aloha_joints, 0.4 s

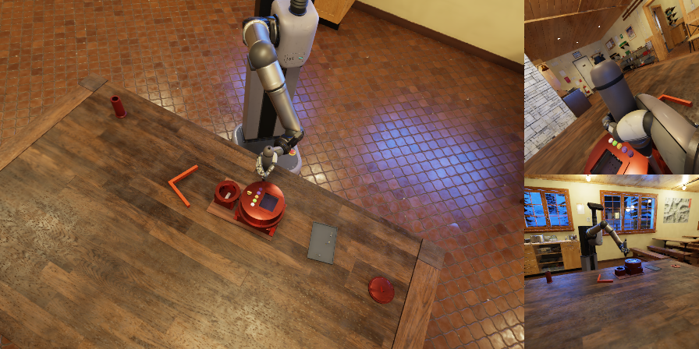R joints 117 11 22 96 51 87 51, 616 -226 216, 96 -24 -16, -24 -97 -1, 0, tips 13 42 100, 17 46 104, 4 42 102, -10 43 102. Torso joints 749. Base. Camera 1157 -460 1168, -49 20 -85, 22 97 10
[2.048, 0.184, 0.389, 1.673, 0.887, 1.516, 0.889, 0.00, 0.013, 0.042, 0.100, 0.017, 0.046, 0.104, 0.004, 0.042, 0.102, -0.010, 0.043, 0.102, 0.749, 0.000, 0.000, 0.000]

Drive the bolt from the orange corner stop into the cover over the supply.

[2.020, 0.170, 0.401, 1.630, 0.926, 1.539, 0.879, 0.00, 0.021, 0.058, 0.092, 0.016, 0.025, 0.092, 0.004, 0.040, 0.101, -0.010, 0.042, 0.102, 0.749, 0.000, 0.000, 0.000]
